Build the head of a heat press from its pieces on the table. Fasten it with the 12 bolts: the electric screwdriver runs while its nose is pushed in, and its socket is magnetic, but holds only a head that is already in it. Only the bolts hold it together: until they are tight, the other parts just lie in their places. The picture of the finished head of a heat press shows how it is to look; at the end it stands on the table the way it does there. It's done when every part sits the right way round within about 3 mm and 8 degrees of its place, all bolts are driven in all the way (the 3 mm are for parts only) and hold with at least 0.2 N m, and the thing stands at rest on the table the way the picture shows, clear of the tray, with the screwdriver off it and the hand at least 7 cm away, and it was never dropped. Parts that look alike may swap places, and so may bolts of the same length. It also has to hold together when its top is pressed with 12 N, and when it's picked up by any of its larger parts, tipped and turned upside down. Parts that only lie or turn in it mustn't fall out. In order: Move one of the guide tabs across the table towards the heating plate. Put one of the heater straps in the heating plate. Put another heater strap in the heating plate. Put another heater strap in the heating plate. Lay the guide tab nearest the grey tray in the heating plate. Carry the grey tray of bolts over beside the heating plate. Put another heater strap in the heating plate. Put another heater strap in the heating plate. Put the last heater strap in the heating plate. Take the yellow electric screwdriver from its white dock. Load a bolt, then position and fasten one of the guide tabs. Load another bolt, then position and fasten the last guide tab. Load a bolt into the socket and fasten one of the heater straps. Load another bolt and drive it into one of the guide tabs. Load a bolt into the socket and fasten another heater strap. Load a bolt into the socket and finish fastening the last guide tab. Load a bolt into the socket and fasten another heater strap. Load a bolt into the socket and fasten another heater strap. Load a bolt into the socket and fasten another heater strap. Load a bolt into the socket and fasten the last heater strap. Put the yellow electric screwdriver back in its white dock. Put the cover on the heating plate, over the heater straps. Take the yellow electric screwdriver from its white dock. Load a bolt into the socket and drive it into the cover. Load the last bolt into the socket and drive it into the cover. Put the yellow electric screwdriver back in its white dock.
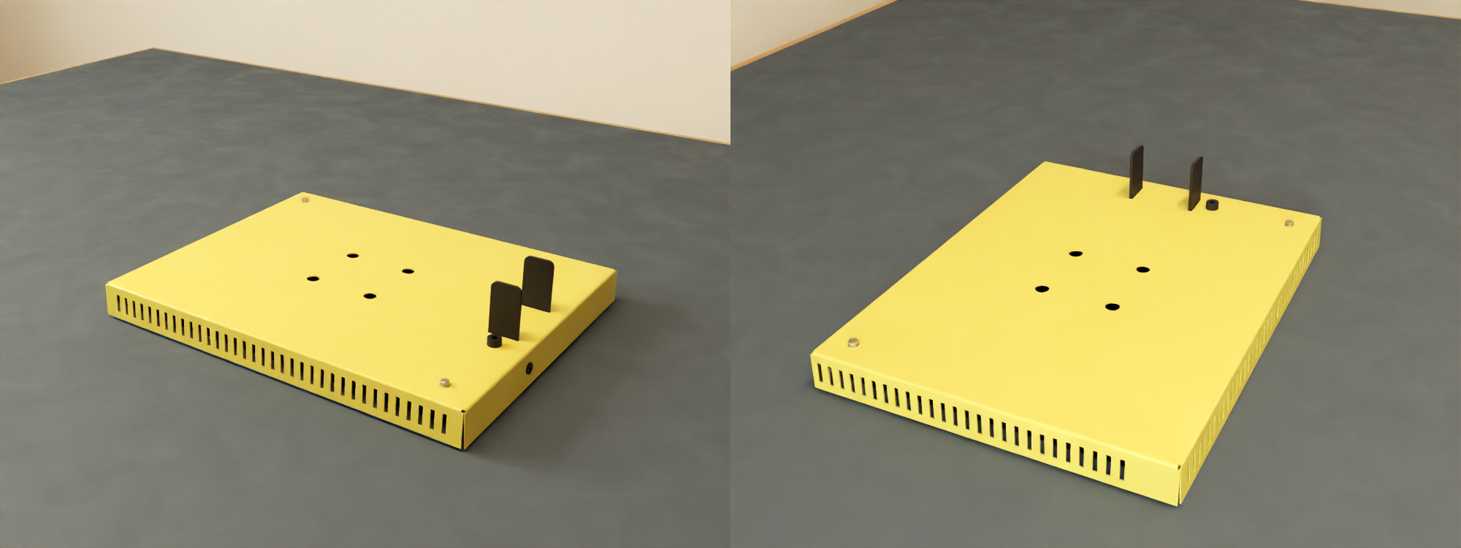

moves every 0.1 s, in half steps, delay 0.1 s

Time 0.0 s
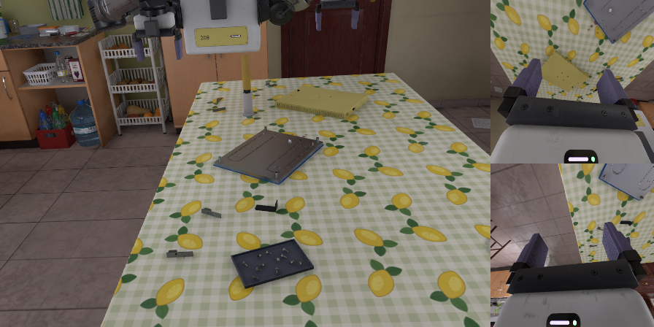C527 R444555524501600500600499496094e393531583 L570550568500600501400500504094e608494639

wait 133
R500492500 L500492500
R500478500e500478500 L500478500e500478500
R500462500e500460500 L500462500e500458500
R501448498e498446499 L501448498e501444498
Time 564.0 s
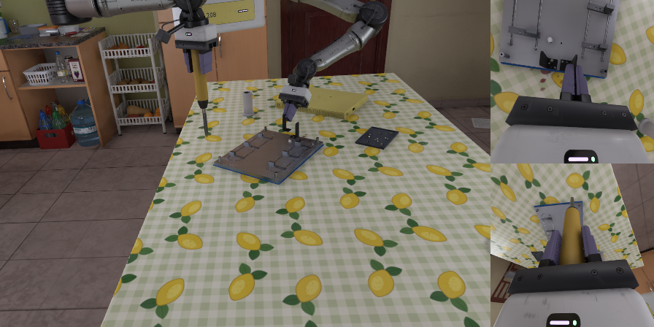C527 R471561505500600501412499548031e391517520 L532624572461573444417499556001e614555636

L503512499
L502506501
hold
hold
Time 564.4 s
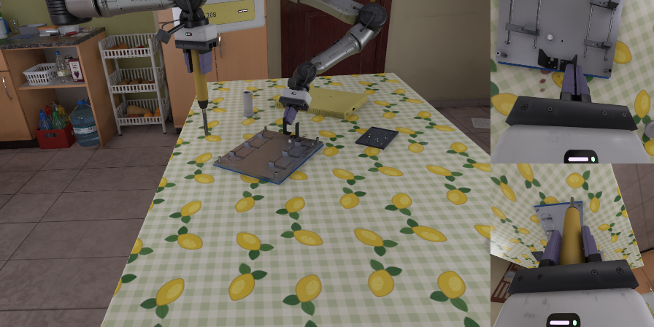C527 R471561505500600501412499548031e391517520 L532626572462573444417500556001e613557636

hold
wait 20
L499502497e499496495
L498504496
L498506496
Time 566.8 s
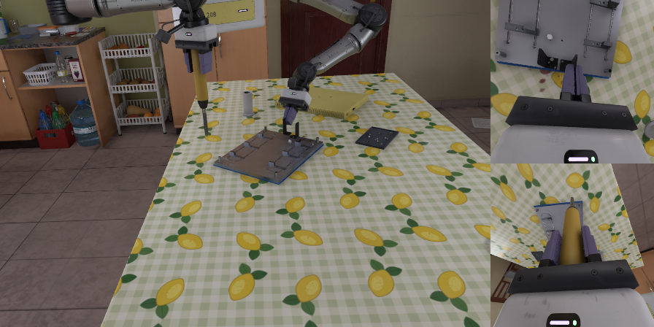C527 R471561505500600501412499548031e391517520 L532626572462574444417499556001e613557636

L498508499
L498508499
L500506500
hold
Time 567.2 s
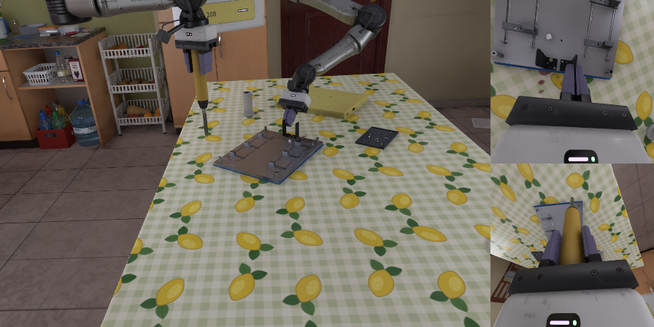C527 R471561505500600501412499548031e391516520 L532628572462573444417499556001e612557635

hold
L498502499500500500500
hold
hold
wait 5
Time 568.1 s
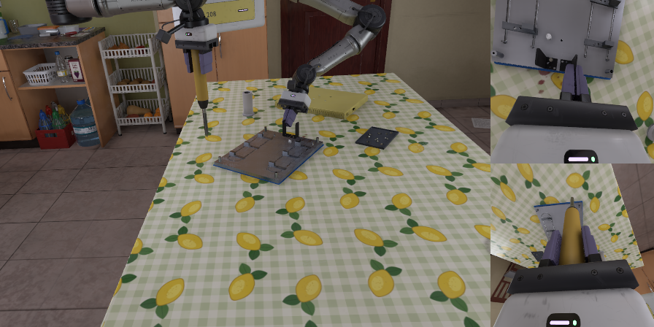C527 R471561505500600501412499548031e391516520 L532628572462573444417500556001e612558636

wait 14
R502498501
R506500506
R515504514
R528508527
R543512538
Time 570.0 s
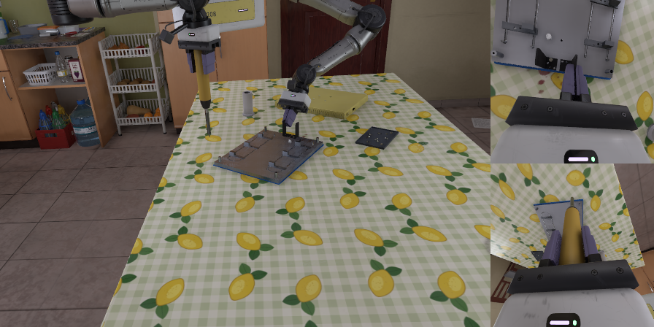C527 R473562507500600501412499548031e392517520 L532628572462573444417500556001e612558636

R558518551
R569524560e566506479
R576526567
R578526568
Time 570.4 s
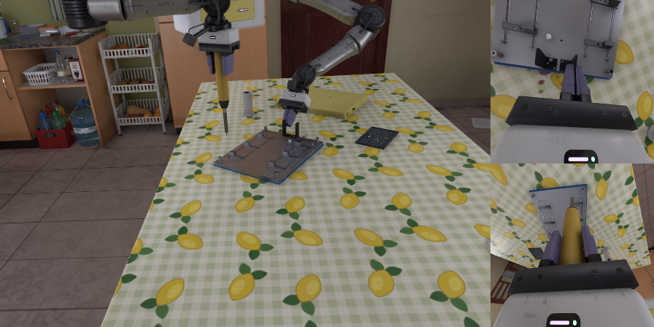C527 R486566519500600501412499548031e403519516 L532628572462573444417500556001e612558636

R577528570
R575526569
R576522567e595512494
R576522567
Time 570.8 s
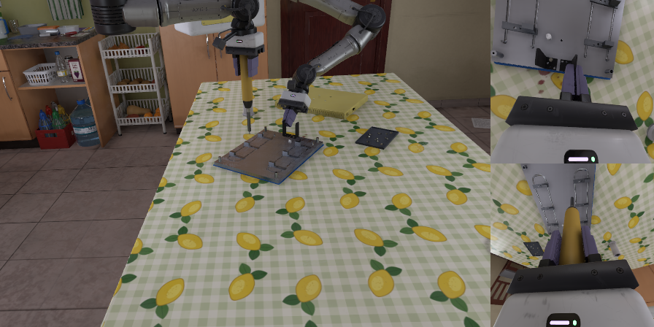C527 R500572531500600501412499548031e421522513 L532628572462573444417500556001e612558636

R576522567
R573522568
R571524569
R566524568
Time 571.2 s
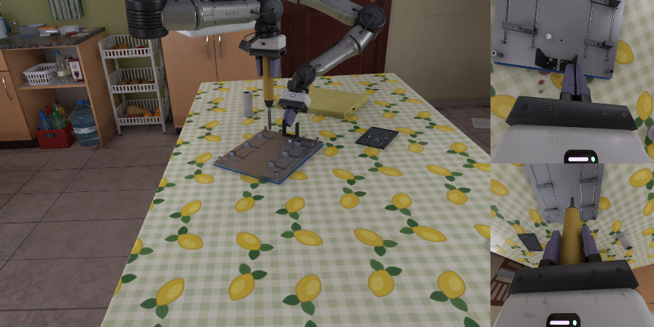C527 R518578547500600501412499548031e441526514 L532628572462573444417500556001e613558635

R555528564
R543530556
R528532547
R517530538e533516515
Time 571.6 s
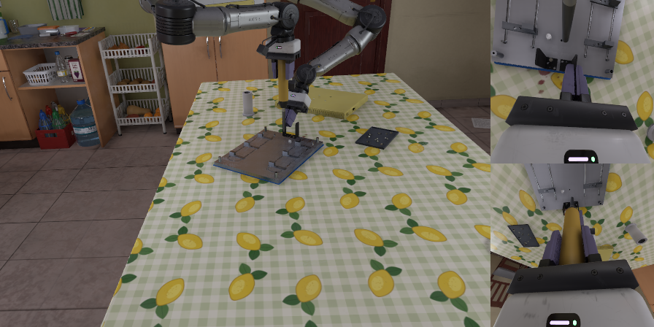C527 R529584560500600501412499548031e458531518 L532628572462573444417500556001e613558636

R506520525
R501510514
L500500500
hold
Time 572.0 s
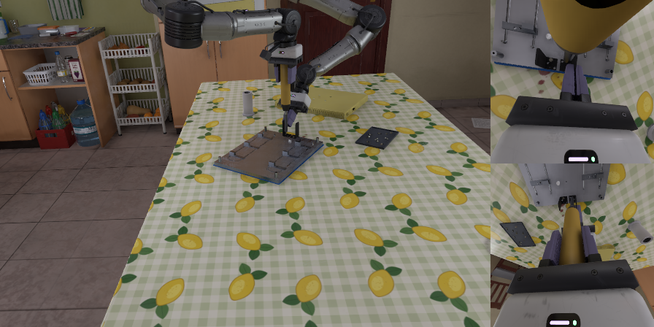C527 R530588565500600501412499548031e463534521 L532628572462573444417500556001e612558636

hold
R500498500
hold
hold
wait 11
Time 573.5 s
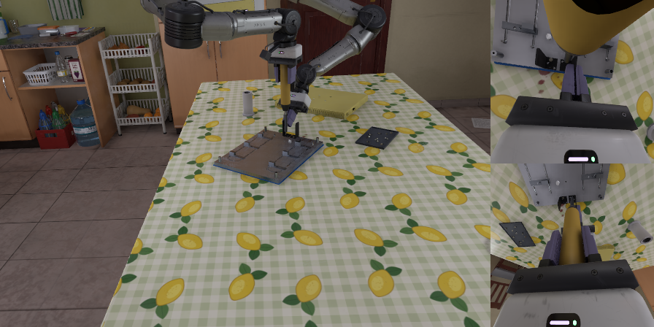C527 R530588565500600501412499548031e463534521 L532628572462573444417500556001e613558636

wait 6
R500500500
R499502502
R501504503
R501504503
R500506500
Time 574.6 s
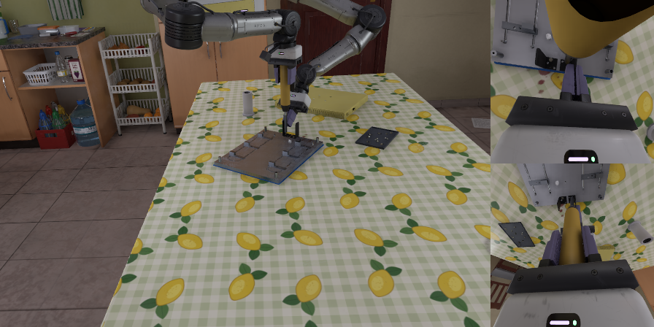C527 R530589566500600501412499548031e463534521 L532628572462573444417500556001e613558636

R498506499
R497506501
R497506501
R497506501
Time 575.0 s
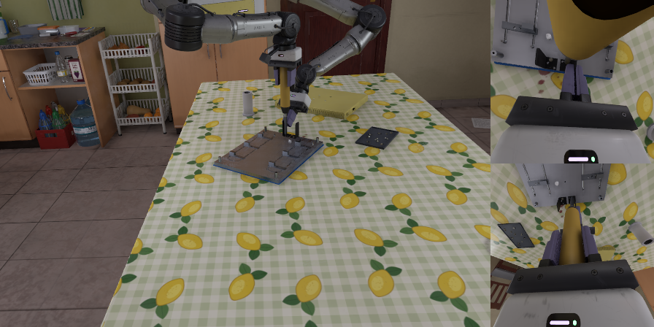C527 R530591566500600501412500548031e463535521 L532628572462573444417500556001e613558636

R498504499
R501502498
R502502501
R500504504
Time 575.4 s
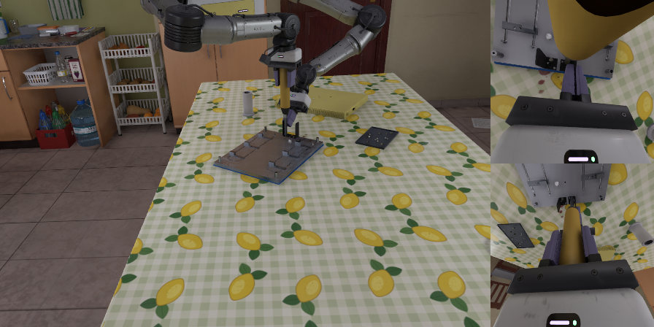C527 R530591566500600501412499548031e462536521 L532628572461573444417500556001e612558636

hold
R493502503
R494502499
R496504495
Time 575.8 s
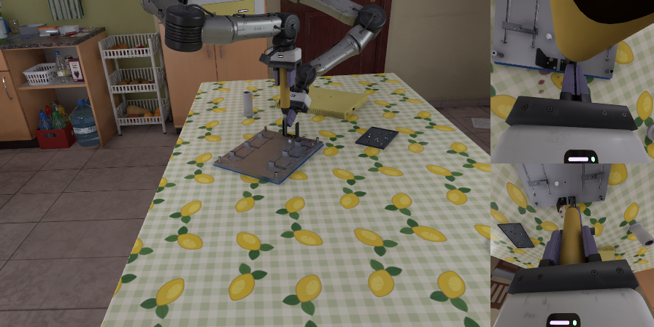C527 R530591566501600500412501548031e463536521 L532628572461573444417500556001e612558636

R500504496
R503504499
R502506504
R497506505
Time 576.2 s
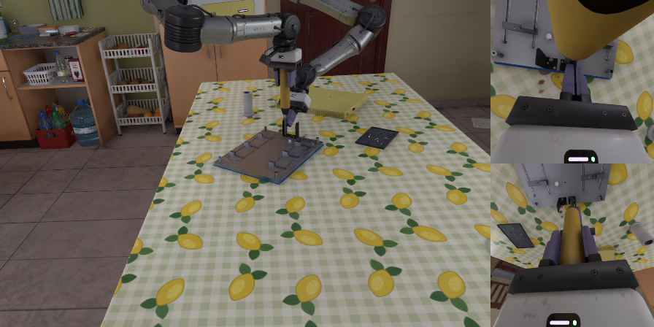C527 R530591565500600502412500548031e462536521 L532628572461573444417500556001e613558636

R496506502
R498508499
hold
R498506499
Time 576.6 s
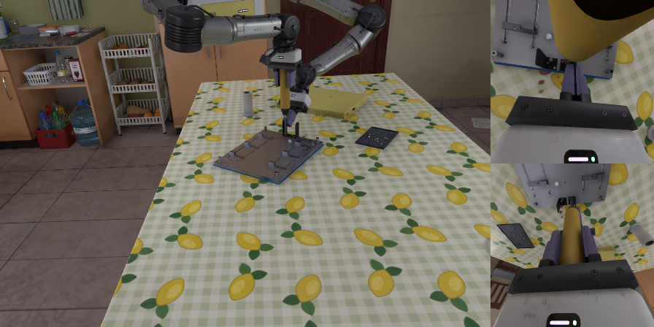C527 R530592566500600501412500548031e462536521 L532628572461573444417500556001e613558636

hold
hold
hold
hold
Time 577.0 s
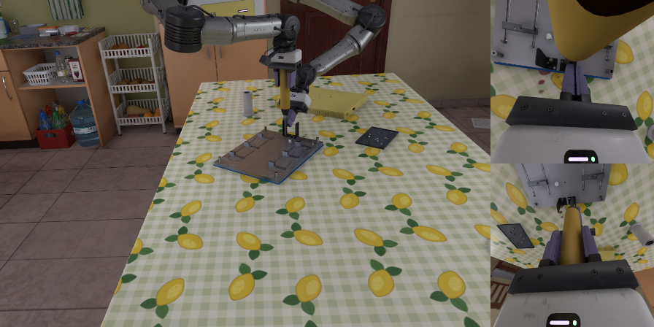C527 R530592566500600501412500548031e462536521 L532628572461573444417500556001e613558636

hold
hold
hold
hold
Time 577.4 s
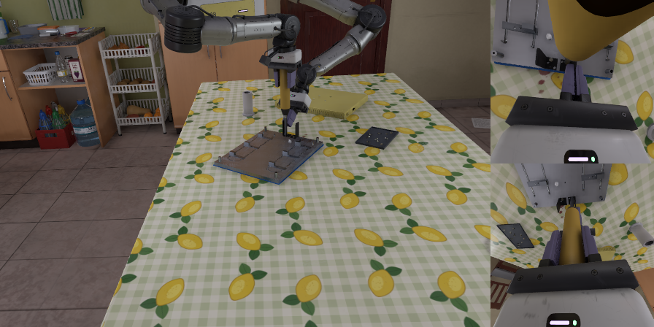C527 R530592566500600501412500548031e462536521 L532628572461573444417500556001e613558636

hold
hold
hold
hold
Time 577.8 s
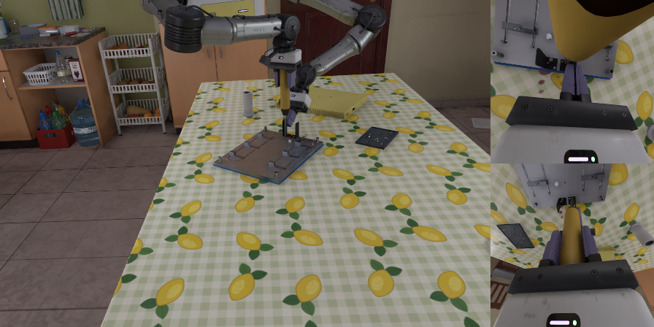C527 R530592566500600501412500548031e462536521 L532628572461573444417500556001e613558636

hold
hold
hold
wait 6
R497508501
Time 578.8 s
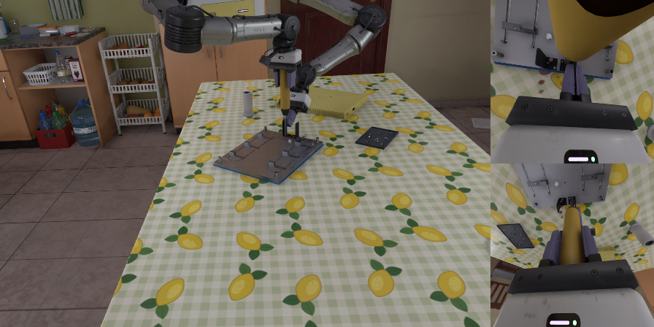C527 R530592566500600501412500548031e462536521 L532628572461573444417500556001e613558636

hold
R497508501
R499508502
hold
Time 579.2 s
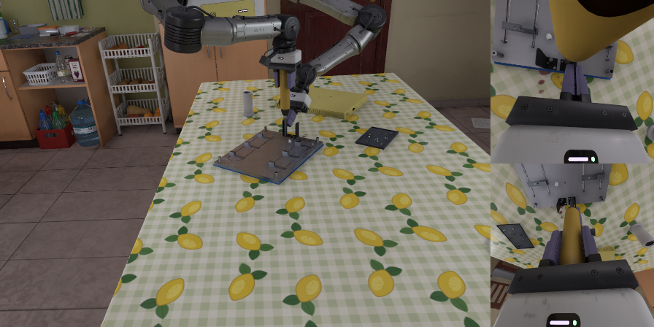C527 R530592566501600501412500548031e462537521 L532628572461573444417500556001e613558636

L498502499
R498508499
hold
R497508501
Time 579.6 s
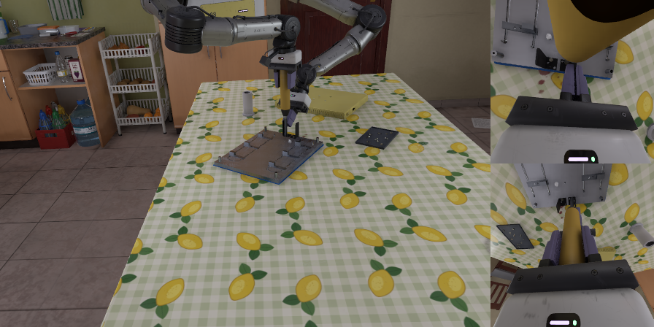C527 R530593566500600501412500548031e462537521 L532628572462573444417500556001e612558635

R497508501
hold
hold
R497508501
